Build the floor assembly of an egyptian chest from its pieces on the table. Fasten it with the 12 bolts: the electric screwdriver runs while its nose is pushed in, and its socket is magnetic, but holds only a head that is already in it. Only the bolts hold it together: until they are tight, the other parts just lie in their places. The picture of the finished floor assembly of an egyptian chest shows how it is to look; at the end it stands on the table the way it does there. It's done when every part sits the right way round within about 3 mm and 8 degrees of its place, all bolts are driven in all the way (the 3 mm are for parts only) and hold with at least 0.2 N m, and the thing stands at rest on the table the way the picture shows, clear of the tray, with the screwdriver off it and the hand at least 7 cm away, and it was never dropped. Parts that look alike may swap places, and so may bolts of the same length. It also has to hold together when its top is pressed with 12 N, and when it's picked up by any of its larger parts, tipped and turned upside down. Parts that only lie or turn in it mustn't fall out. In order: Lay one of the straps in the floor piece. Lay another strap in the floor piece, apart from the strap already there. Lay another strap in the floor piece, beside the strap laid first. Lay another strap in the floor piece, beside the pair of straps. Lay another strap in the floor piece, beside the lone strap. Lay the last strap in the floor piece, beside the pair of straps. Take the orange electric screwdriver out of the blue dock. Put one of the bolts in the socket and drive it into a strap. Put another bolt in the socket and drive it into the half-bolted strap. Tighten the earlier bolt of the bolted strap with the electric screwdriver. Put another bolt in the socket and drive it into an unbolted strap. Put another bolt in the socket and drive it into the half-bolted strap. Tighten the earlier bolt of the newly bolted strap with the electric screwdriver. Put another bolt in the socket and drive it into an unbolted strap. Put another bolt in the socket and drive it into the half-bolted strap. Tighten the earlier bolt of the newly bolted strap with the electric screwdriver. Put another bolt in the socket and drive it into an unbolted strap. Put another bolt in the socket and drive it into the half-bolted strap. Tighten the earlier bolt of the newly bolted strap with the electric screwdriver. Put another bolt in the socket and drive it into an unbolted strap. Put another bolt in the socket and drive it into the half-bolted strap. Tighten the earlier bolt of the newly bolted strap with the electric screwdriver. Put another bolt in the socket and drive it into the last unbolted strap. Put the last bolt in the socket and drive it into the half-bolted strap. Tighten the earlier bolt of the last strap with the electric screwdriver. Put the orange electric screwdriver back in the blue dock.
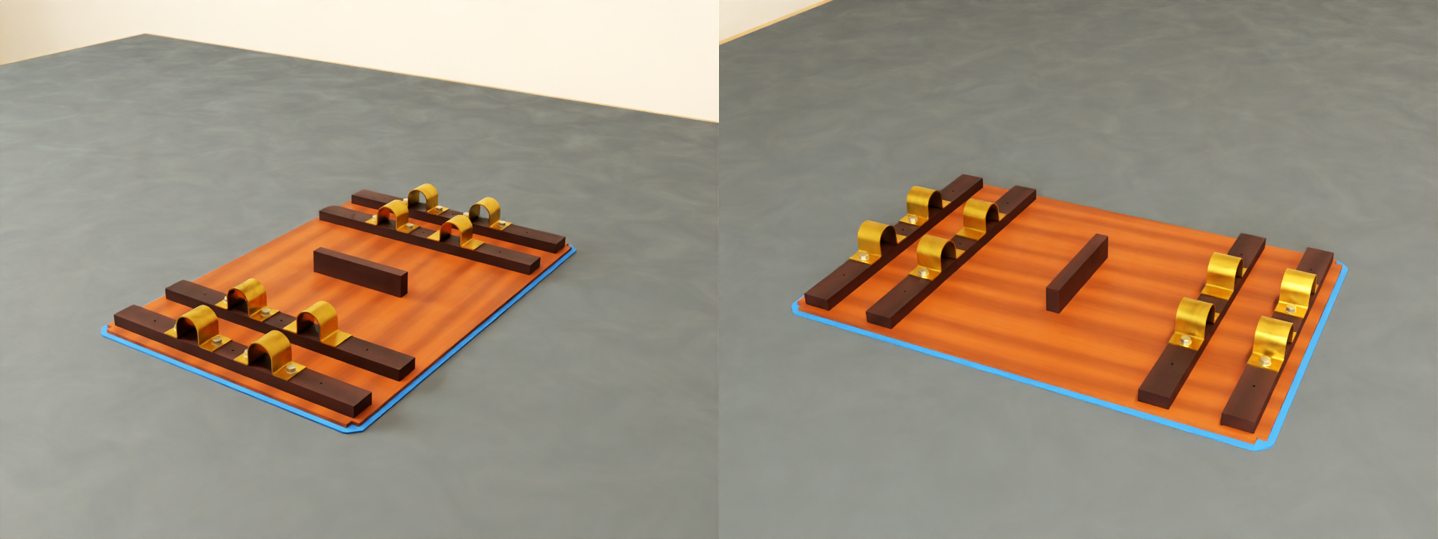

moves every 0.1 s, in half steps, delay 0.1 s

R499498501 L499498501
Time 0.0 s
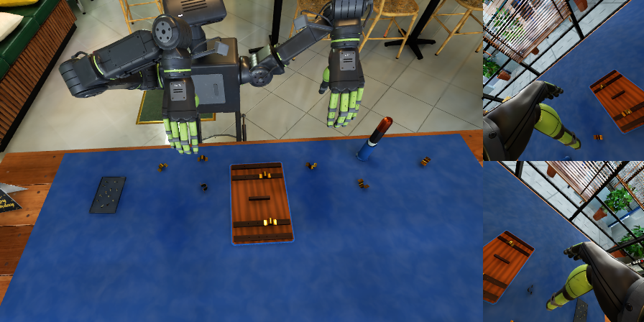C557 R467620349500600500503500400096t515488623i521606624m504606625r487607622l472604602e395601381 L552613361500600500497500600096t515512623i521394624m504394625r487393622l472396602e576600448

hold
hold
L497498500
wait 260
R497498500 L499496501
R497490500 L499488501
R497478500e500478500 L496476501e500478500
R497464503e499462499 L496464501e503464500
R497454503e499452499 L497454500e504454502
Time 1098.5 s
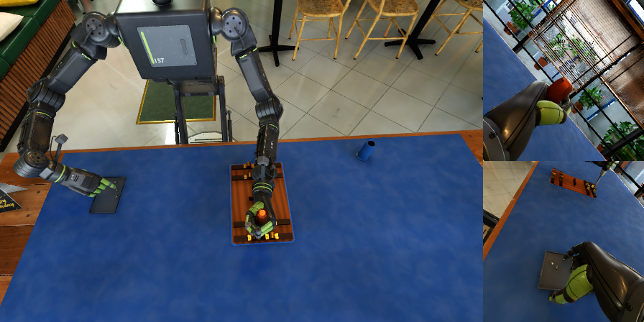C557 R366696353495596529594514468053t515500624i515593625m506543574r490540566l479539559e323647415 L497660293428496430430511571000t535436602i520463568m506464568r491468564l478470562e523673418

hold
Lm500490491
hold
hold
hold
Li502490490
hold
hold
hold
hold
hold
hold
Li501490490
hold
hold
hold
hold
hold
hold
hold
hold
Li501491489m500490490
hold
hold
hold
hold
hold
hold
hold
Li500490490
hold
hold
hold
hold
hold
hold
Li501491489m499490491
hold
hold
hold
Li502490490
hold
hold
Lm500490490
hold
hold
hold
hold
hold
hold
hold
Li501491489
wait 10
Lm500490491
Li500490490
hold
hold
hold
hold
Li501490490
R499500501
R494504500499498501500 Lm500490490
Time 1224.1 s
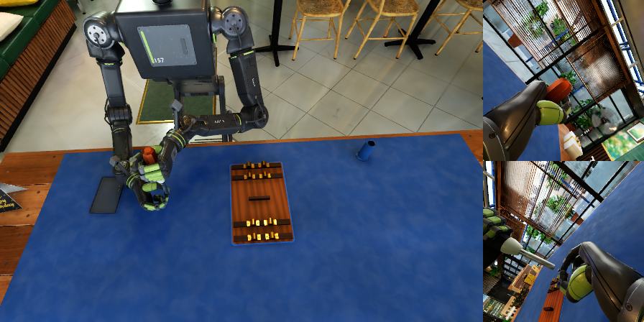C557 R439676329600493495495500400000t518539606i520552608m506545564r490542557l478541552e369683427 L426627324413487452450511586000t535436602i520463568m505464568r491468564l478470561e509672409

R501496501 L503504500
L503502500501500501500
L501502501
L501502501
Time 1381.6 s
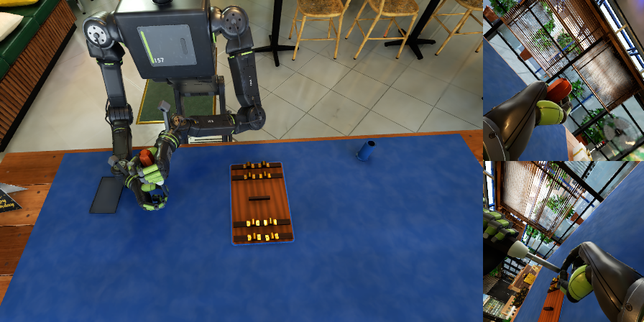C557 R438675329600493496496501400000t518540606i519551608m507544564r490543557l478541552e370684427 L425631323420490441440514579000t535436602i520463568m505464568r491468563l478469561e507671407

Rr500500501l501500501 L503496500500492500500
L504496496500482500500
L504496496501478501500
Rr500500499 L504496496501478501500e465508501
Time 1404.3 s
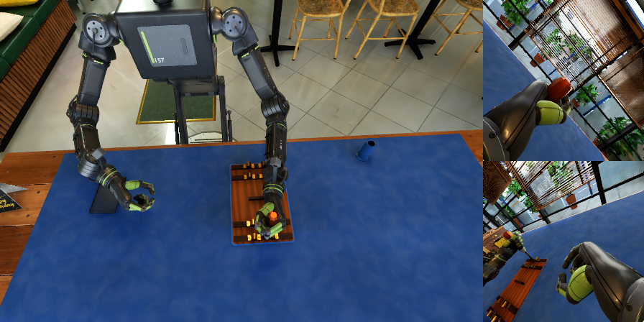C557 R428675328590542510511501401001t518535607i518559608m506543574r490540566l479539560e345668414 L503661293424495435435512575000t535436602i520462567m506464567r491467563l478469560e528669418

L500508500
L500508500
Ll500491488
hold
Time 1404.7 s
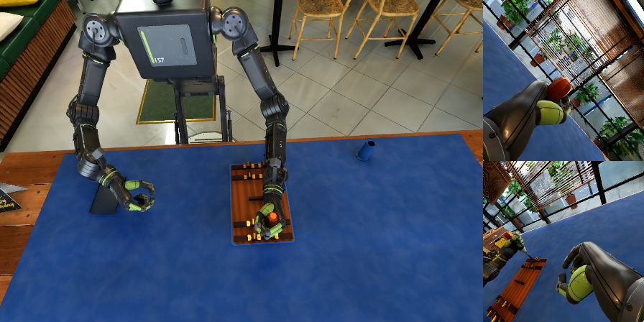C557 R427675328590542510511501401001t518535607i518559608m506543574r490540566l479539560e345668414 L503662293424495435435512575000t535436602i520462567m506464567r491467563l478469560e528669417

hold
hold
hold
hold
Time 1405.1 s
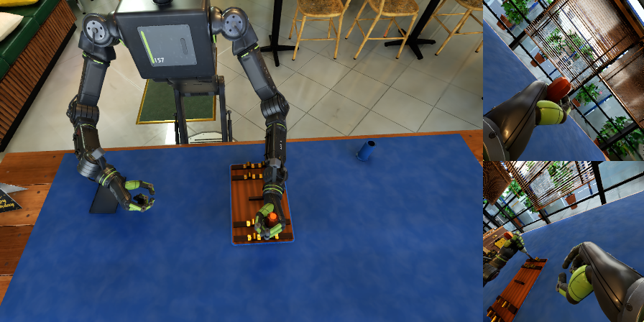C557 R428675328590542510511501401001t518535607i518559608m506543574r490540566l479539560e345668414 L503662293424496435435512575000t535436602i520462567m506464567r491467563l478469560e528669417

hold
hold
hold
L500502503
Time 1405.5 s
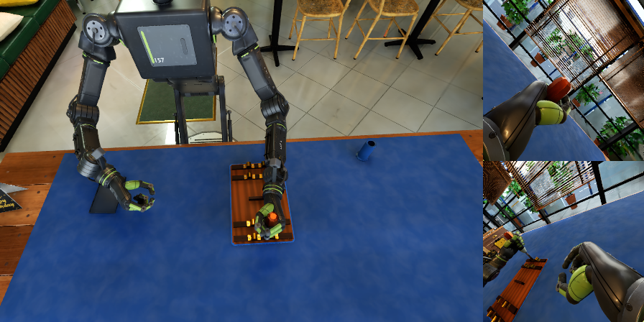C557 R428675328590542510511501401001t518535607i518559608m506543574r490540566l479539560e345668414 L503662293424496435435512575000t535436602i520462567m506464567r491467563l478469560e528669417

L500498503
L501496504
hold
L500498503
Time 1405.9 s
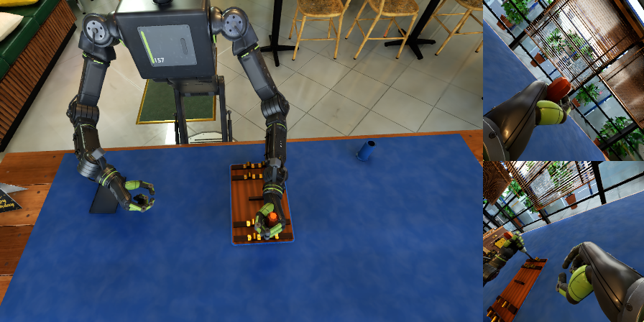C557 R428675328590542510511502401001t518535607i518559608m506543574r490540566l479539560e345668414 L503661293424495435435512575000t535436602i520462567m506464567r491467563l478469560e529669417

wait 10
Lm499490493
Lr499488492
Li500491490
Ll500491489
L500500503
hold
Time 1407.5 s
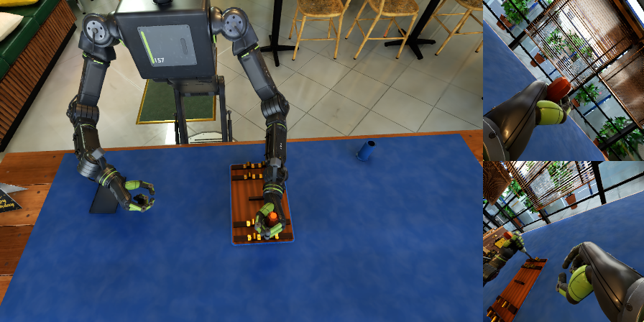C557 R428675328590542510511502401001t518535607i518559608m506543574r490540566l479539560e345668414 L503661293424495435435512575000t535436602i520462567m505463567r491467563l478469560e528669417

L499504501
L500506500
L500506500
L499506501
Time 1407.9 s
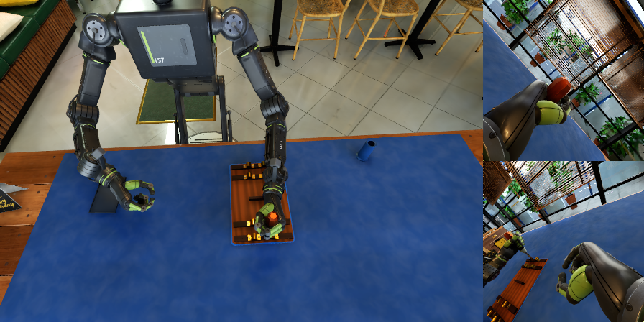C557 R428675328590542510511501401001t518535607i518559608m506543574r490540566l479539560e345668414 L503662293424495435435512575000t535436602i520462567m505463567r491467563l478469560e528670417

L499508501r498489492
hold
Li501492489
L501504501
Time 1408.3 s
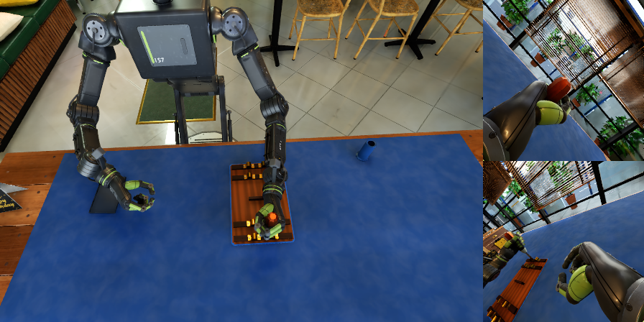C557 R427675328590542510511501401001t518535607i518559608m506543574r490540566l479539560e345668414 L503663293424496435435512575000t535436602i520462567m505463567r491467563l478469560e528670417

Lm500490492
hold
hold
hold
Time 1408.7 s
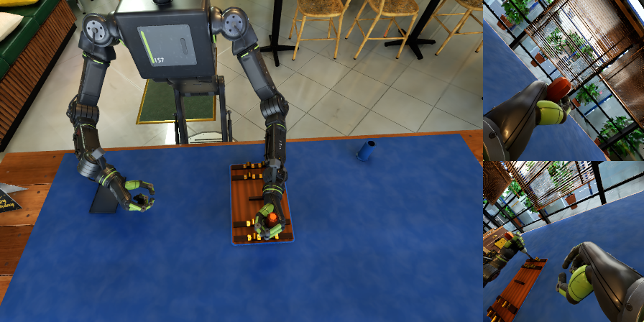C557 R427675328590542510511501401001t518535607i518559608m506543574r490540566l479539560e345668414 L503663293424496435435512575000t535436602i520462567m506463567r491467563l478469560e528670417

hold
hold
hold
hold
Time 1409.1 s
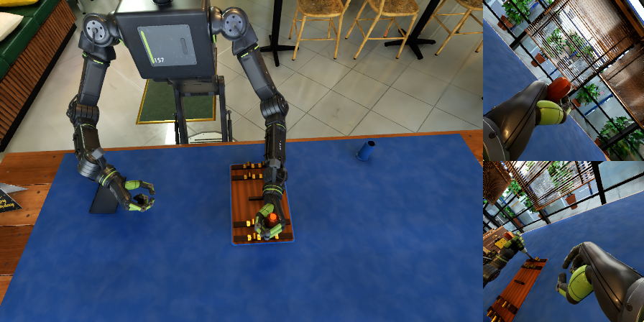C557 R427675328590542510511501401001t518535607i518559608m506543574r490540566l479539560e345668414 L503663293425496434434512574000t535436602i520462567m506463567r491467563l478469561e528670417

hold
hold
Ll499492488
L501502501499500501500
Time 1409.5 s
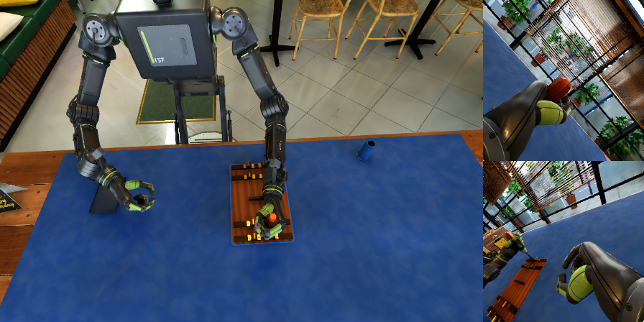C557 R428675328590542510511501401001t518535607i518559608m506543574r490540566l479539560e345668414 L503663293425496434434512575000t535436602i520462567m506463567r491467563l478469561e528670417

L501502501499498501500
L503498503499496501500r498489491
L504496502499494501500
L504492502499492501500l500491488
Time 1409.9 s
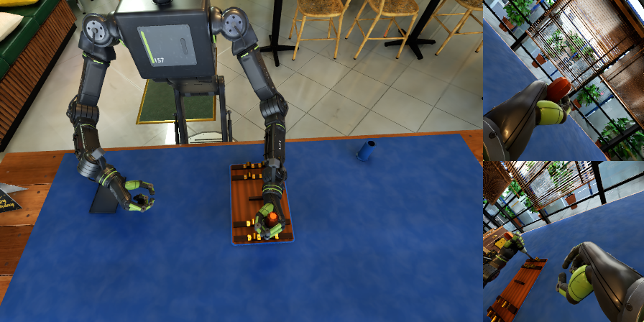C557 R427675328590542510511502401001t518535607i518559608m506543574r490540566l479539560e345668414 L503662293426496433433512573000t535436602i520462567m506464567r491467563l478469560e527670417

L504488502499494501500m499490493
L503484503499496501500
L501482504
L498482504
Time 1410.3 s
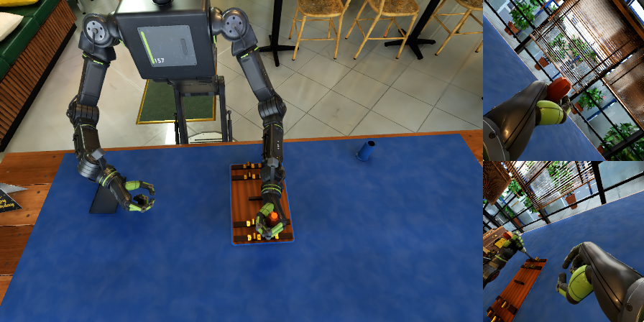C557 R428675328590542510511502401001t518535607i518559608m506543574r490540566l479539560e345668414 L504660292429494430430511570000t535436602i520462567m505464567r491468562l478469560e526672418

hold
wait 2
Lr498488492
hold
hold
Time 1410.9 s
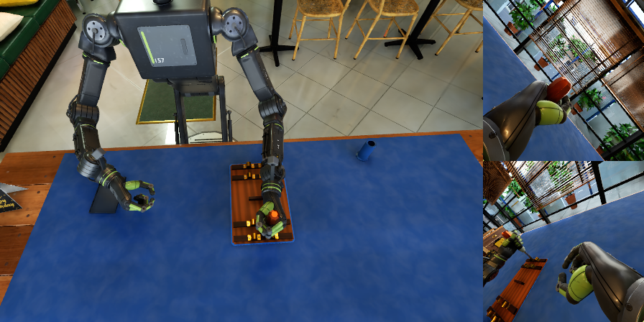C557 R428675328590542510511502401001t518535607i518559608m506543574r490540566l479539560e345668414 L504660293429494430430511571000t535436602i520462567m506464567r491467563l478469560e526671418

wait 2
Ll501491488
Lm500490493
Lr499488492
Ll500491488
hold
L500492503
L500488503501504499500
L501482504501506499500
L504478504501508499500
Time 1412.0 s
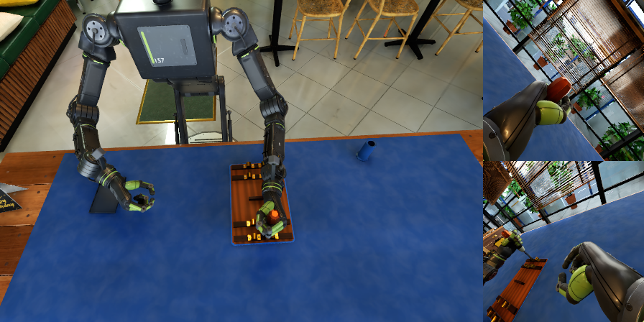C557 R428675328590542510511502401001t518535607i518559608m506543574r490540566l479539560e345668414 L504658293427494432432511572000t535436602i520462567m506464567r491467563l478469560e529670418

L511478506
L521484505500504497500
L527494502
L530500502
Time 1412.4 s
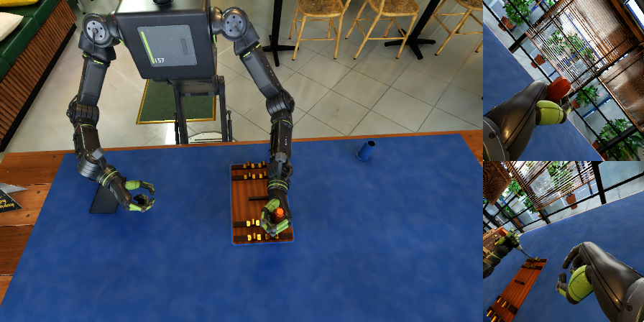C557 R428675328590542510511502401001t518535607i518559608m506543574r490540566l479539560e345668414 L508656293425495434434511574000t535436602i520462567m506464567r491467563l478469560e534666418

L521504502
L511508503
L503512503
L500514503l499491488e482512498
